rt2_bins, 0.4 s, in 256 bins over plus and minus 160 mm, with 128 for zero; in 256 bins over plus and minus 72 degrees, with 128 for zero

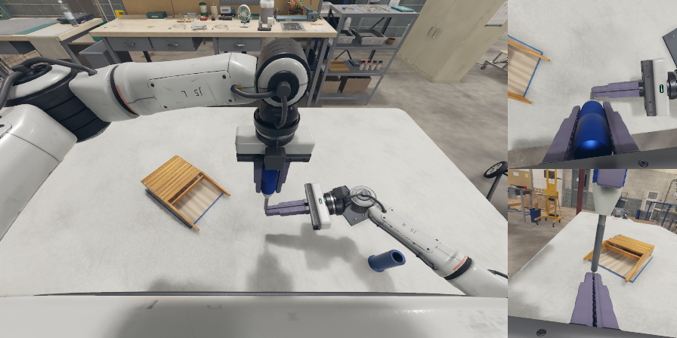R 366 -47 116, 0 96 -29, 100 0 0, 2. L 365 -34 260, 0 0 -100, -1 -100 0, 37. Base. Head 0 52. Camera 145 0 610, 62 0 -79, 0 -100 0

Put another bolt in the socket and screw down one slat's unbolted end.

0 128 128 128 128 128 128 254 128 128 128 128 128 93 255 128 128 128 128 128
